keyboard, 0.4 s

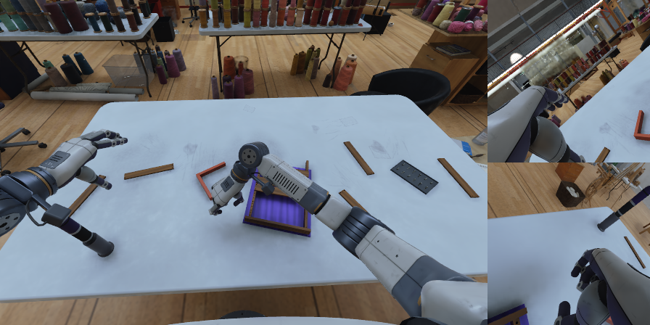R -52 616 324, 1 100 0, -87 0 -50, 26, tips 16 19 106, 16 75 108, 6 43 74, -10 40 66, -21 39 59. L -319 381 327, 17 82 54, -24 57 -78, 96, tips 15 12 123, 21 -106 124, 4 -106 125, -13 -107 122, -28 -104 102. Base. Head -3 49. Camera 683, 0 76 65, 100 0 0

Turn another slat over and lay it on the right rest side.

R> x1 B 0 -32 0.0
